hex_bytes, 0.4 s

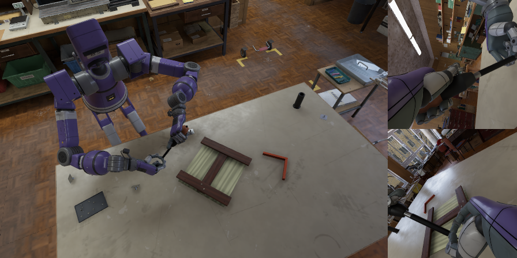R -199 952 562, 61 31 73, 66 30 -69, 0, tips 18 39 106, 20 52 107, 6 45 64, -10 42 58. L -78 848 560, 50 65 -58, 44 38 81, 0, tips 66 -96 78, 21 -30 74, 5 -26 66, -11 -25 61. Base. Camera 1119, -4 79 61, 100 5 0

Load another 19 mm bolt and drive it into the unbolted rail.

8087ED8219A380986BFF08008008008008008008008008008008008007FF7B87FF9907D8896FFF800800800800800800800800800800800800800800800
